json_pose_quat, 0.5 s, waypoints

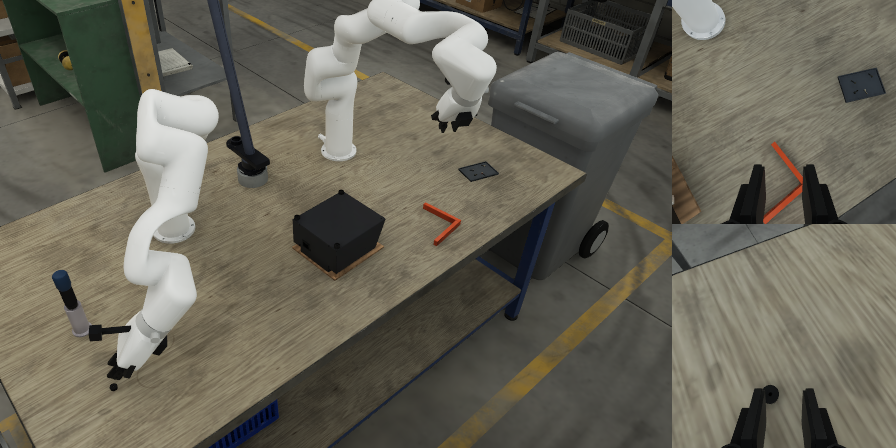R 464 -684 65, -30 -55 -78, -88 47 2, 26. L 522 328 330, -42 26 -87, 51 86 1, 26. Camera 1377 -847 1172, -57 50 -65, 66 75 1
{"right": {"position": [0.464, -0.684, 0.065], "rotation": [0.290, 0.489, -0.806, 0.167], "gripper": 0.026}, "left": {"position": [0.522, 0.328, 0.330], "rotation": [0.247, -0.256, -0.932, -0.073], "gripper": 0.026}}

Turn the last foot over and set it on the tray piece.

{"right": {"position": [0.467, -0.706, 0.055], "rotation": [0.294, 0.471, -0.814, 0.172]}, "left": {"position": [0.523, 0.328, 0.330], "rotation": [0.246, -0.256, -0.932, -0.072]}}
